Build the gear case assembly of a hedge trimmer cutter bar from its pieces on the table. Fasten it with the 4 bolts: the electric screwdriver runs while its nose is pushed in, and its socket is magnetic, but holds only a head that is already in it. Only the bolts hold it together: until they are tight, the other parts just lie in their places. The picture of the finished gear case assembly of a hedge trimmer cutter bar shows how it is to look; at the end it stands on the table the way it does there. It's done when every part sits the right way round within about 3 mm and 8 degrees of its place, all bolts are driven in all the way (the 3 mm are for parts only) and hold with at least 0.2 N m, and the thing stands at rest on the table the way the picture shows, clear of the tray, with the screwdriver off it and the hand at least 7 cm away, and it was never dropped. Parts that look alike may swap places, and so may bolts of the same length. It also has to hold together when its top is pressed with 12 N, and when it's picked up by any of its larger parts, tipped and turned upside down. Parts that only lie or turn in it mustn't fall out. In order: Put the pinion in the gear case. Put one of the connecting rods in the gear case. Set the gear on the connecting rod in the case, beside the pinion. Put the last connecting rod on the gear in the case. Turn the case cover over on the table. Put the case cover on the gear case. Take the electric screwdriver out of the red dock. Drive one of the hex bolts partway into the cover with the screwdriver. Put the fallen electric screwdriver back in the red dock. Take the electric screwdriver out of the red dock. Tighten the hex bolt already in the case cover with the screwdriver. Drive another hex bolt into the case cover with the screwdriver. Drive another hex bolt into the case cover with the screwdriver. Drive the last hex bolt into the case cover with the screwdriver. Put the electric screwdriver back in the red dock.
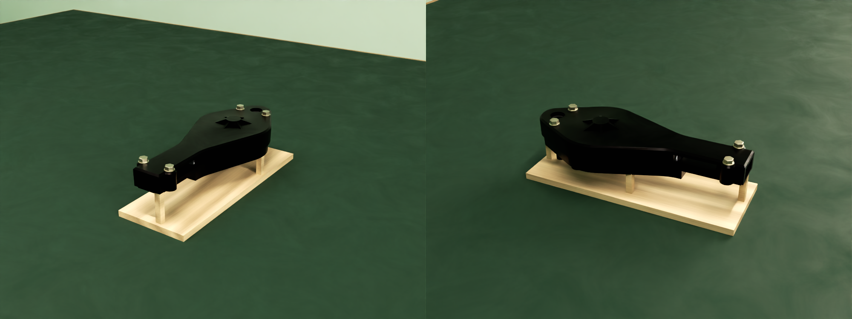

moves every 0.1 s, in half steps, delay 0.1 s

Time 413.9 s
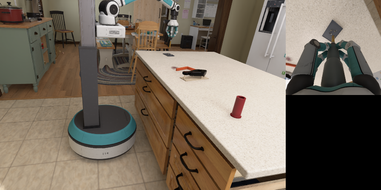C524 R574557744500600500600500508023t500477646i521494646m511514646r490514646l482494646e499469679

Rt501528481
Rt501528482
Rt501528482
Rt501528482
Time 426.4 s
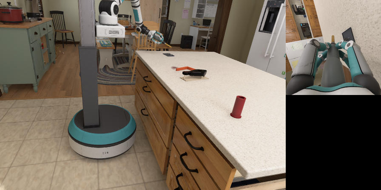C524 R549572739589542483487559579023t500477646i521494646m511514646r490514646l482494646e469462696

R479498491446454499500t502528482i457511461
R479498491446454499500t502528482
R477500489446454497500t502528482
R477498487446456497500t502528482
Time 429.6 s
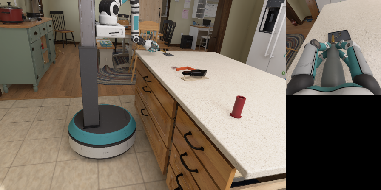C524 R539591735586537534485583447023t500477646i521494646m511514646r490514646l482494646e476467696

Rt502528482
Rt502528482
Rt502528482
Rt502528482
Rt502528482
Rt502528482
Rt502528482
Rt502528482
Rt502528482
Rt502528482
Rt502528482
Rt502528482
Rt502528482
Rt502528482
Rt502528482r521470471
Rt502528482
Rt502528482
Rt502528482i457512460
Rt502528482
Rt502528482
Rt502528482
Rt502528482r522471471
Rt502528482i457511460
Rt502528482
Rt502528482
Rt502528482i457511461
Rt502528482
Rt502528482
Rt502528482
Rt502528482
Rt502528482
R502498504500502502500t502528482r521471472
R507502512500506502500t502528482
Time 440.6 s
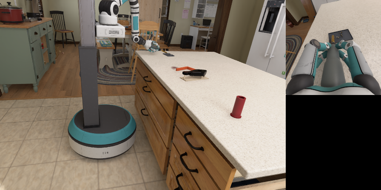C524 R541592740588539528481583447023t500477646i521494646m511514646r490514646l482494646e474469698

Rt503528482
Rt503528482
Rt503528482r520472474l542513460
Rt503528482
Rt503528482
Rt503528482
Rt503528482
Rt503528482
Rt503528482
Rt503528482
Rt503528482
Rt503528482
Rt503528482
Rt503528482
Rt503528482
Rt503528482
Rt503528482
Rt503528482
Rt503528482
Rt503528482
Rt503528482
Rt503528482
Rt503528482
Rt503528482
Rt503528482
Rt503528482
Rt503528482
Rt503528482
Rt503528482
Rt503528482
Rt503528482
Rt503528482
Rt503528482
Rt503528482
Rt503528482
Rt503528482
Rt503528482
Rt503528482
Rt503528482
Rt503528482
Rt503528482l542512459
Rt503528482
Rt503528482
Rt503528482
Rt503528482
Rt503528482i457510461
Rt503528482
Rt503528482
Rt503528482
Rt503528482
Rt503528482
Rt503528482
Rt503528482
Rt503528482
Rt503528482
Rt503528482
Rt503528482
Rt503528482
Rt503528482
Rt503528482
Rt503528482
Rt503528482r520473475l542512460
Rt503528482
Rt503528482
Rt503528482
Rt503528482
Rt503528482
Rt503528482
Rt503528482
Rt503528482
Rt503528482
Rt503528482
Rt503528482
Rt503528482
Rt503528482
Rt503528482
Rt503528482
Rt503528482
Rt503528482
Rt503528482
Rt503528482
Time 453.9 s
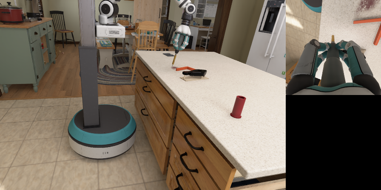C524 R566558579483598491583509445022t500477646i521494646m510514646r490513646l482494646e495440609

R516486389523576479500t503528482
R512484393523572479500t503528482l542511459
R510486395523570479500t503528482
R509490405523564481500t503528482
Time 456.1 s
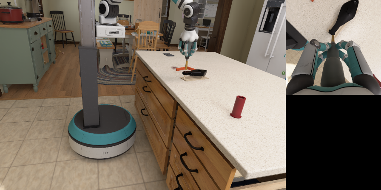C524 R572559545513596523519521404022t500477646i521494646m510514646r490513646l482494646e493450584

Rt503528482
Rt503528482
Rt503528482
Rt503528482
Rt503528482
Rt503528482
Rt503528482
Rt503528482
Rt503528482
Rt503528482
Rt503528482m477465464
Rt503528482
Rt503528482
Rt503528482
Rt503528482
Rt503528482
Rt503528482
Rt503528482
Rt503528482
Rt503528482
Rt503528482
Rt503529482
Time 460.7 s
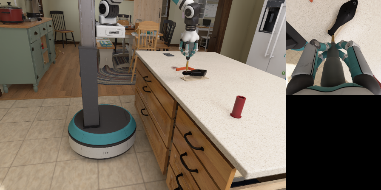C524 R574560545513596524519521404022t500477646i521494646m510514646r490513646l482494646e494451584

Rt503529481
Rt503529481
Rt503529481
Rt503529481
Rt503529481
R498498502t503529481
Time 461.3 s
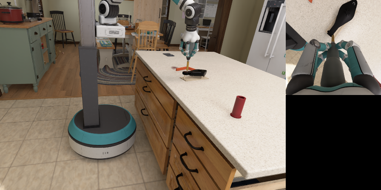C524 R575560545513596523519521404022t500477646i521494646m510514646r490513646l482494646e494451584

R496502502t503529481
R496502502500500502500t503529481
R496500500t503529481
R498498498t503529481
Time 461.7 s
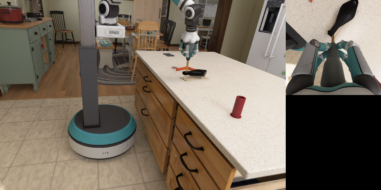C524 R574561545512596524518521404022t500477646i521494646m510514646r490513646l482494646e495452584

R498498500498500500500t503529481
R500494506492500502500t503529481
R503492514486498505500t503529481l542511459
R507490522482500507500t503529481
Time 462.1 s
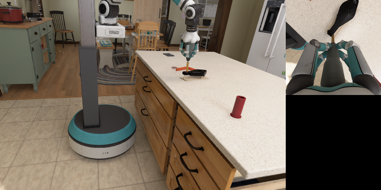C524 R575561546510598519519517403022t500477646i521494646m510514646r491513646l482494646e495451586

R509490526480500509500t503529481
R512490527479500511500t503529481
R509492526481500511500t503529481
R507494524482500509500t503529481
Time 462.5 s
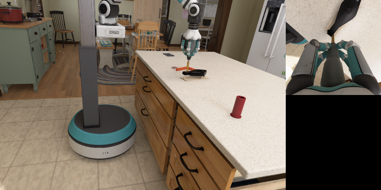C524 R578560551502600504518504402022t500477646i521494646m510514646r491513646l482494646e498449593

R505496518486500505500t503529481
R503496510494500502500t503529481
Rt503529481
Rt503529481
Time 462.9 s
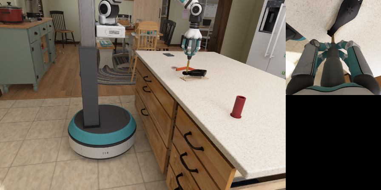C524 R579560553500600498518499402022t500477646i521494646m510514646r490513646l482494646e499449595

Rt503529481
Rt503529481
Rt503529481
R498502500t503529481
R498506500t503529481
R496506502t503529481
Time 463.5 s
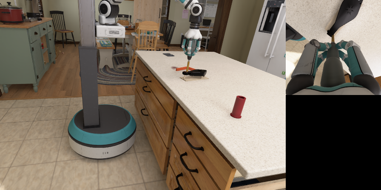C524 R579561553500600499518499402022t500477646i521494646m510514646r490513646l482494646e499449595

R496506502t503528481
Rt503529481
Rt503529481
Rt503528481
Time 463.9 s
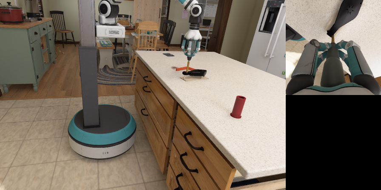C524 R579562553500600498518498402022t500477646i521494646m510514646r491514646l482494646e499449595

R498506502t503528482
Rt503528481
Rt503529481
R496504500t503528481
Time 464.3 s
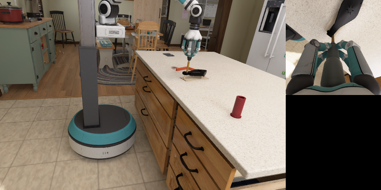C524 R579562553500600498518498402022t500477646i521494646m510514646r491514646l482494646e499450595

Rt503528481
Rt503529481
Rt503528482
Rt503528482
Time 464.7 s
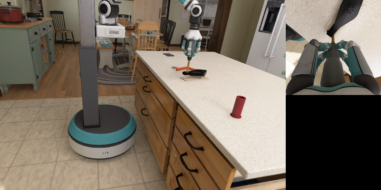C524 R579562553500600498518498402022t500477646i521494646m511514646r491514646l482495645e499450595

Rt503528482
Rt503527482
R496508502t503525486i458508465m479467469r515477482l541509463
R496512502t503522487i461507469m481469473r513480485l539508467
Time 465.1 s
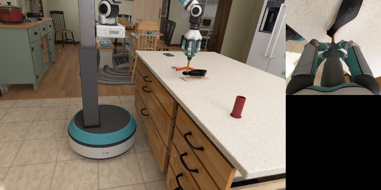C524 R579562553500600498518498402022t500477646i521493646m511514646r491514646l482495645e499450595

R496514502t503520489i463506472m482471476r512483488l537508470
R494514502t503519489i464506474m484472478r511484489l535507472
R494516500t500521488i470510480m481475479r517476479l530510480
R496518500m481476479r516477479l530509480
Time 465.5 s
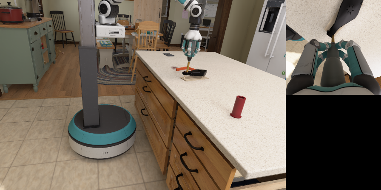C524 R579562553501600498518498402023t500476646i521492646m512513646r492514646l482495646e500450595

Rt500520489i471510481m481477480r515477480l529508481
R494520502r512476481
Rr513477482
R494510502t500520489i472511482m480478481l529505481
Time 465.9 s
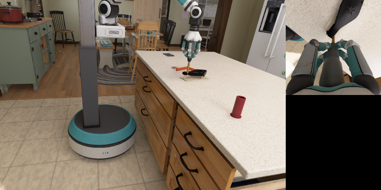C524 R579564553501600498518498402023t500476646i521491646m513513646r493515646l481497646e500450594

R494512502
R494514502m481478482r513478482l528505482
R496516502
R496518502
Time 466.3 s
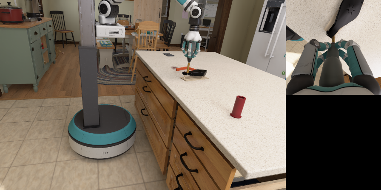C524 R579564553501600498518498402023t500476646i521491646m513513646r493515645l481498646e500451594

Rr512478483
R494518502
hold
R494520502
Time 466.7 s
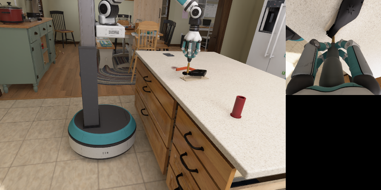C524 R579564553501600498518498402023t500476646i521491646m513513646r493515645l481498646e500451594

hold
hold
hold
hold
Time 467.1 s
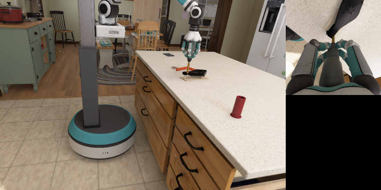C524 R579564553501600498518498402023t500476646i521491646m513513646r493515645l481498646e500451594

hold
hold
hold
hold
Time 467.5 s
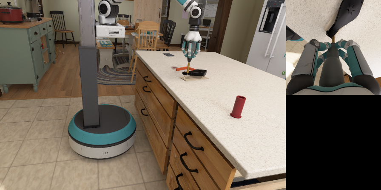C524 R579564553501600498518498402023t500476646i521491646m513513646r493515645l481498646e500451594

hold
hold
hold
hold
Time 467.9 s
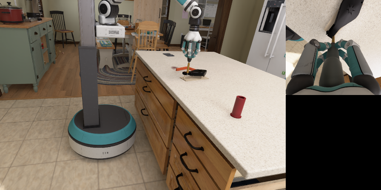C524 R579564553501600498518498402023t500476646i521491646m514513646r493515645l481498646e500451594

hold
hold
R494522502
hold
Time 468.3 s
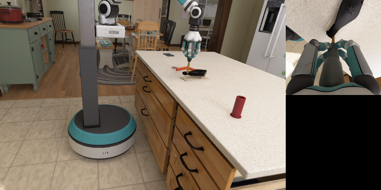C524 R579564553501600498518498402023t500476646i521490646m514513646r493515645l481498646e500451594

R494520502
hold
hold
hold
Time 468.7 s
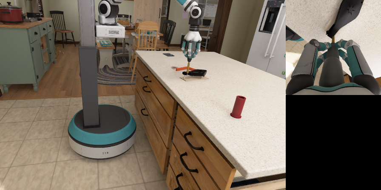C524 R579564553501600498518498402023t500476646i521490646m514513646r494515645l481498646e500451594

hold
hold
hold
hold
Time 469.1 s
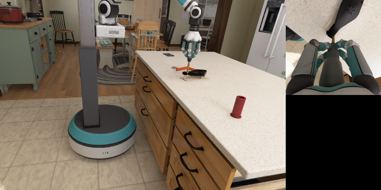C524 R579564553501600498518498402023t500476646i521490646m514513646r494515645l481498646e500451594

hold
hold
hold
R494522502
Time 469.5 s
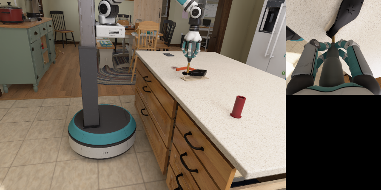C524 R579564553501600498518498402023t500476646i521490646m514513646r494515645l481498646e500451594

hold
R494520502
hold
hold
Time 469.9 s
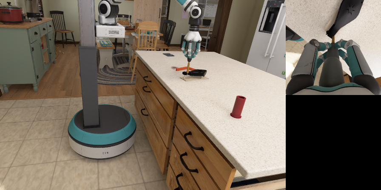C524 R579564553501600498518498402023t500476646i521490646m514512646r494515645l481498646e500451594

hold
R494522502
hold
hold
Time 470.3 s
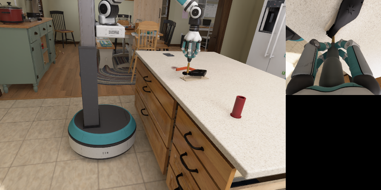C524 R579564553501600498518498402023t500476646i521490646m514512646r494515645l481498646e500451594

hold
hold
hold
hold
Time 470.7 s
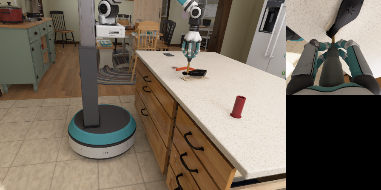C524 R579564553501600498518498402023t500476646i521490646m514512646r494515645l481498646e500451594

R494520502
hold
hold
R494522502
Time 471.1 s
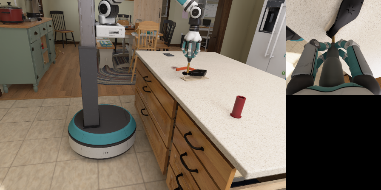C524 R579564553501600498518498402023t500476646i521490646m514512646r494515645l481498646e500451594

hold
hold
R494520502
hold
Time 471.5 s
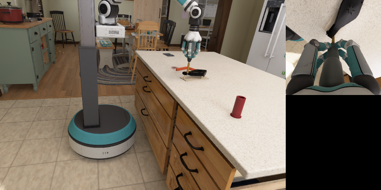C524 R579564553501600498518498402023t500476646i521490646m514512646r494515645l481499646e500451594

hold
hold
hold
hold
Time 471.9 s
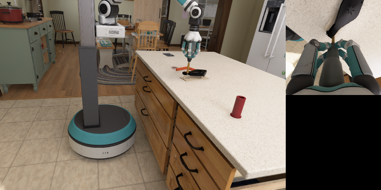C524 R579564553501600498518498402023t500476646i521490646m514512646r494515645l481499646e500451594

hold
hold
hold
R494522502
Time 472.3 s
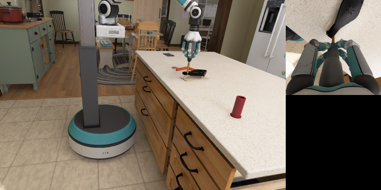C524 R579564553501600498518498402023t500476646i521490646m514512646r494515645l481499646e500451594

hold
hold
R494520502
hold
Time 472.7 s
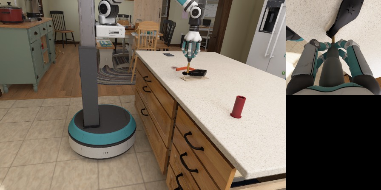C524 R579564553501600498518498402023t500476646i521490646m514512646r494515645l481499646e500451594

hold
hold
R494522502
hold
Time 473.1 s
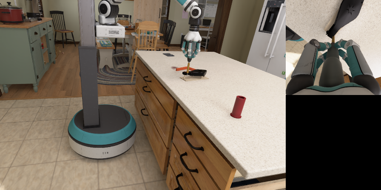C524 R579564553501600498518498402023t500476646i521490646m514512646r494515645l481499646e500451594

R494520502
hold
hold
hold
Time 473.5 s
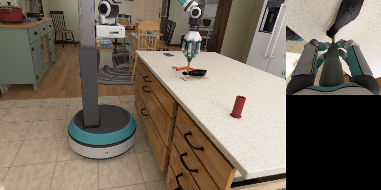C524 R579564553501600498518498402024t500476646i521490646m514512646r494515645l481499646e500451594

hold
hold
hold
hold
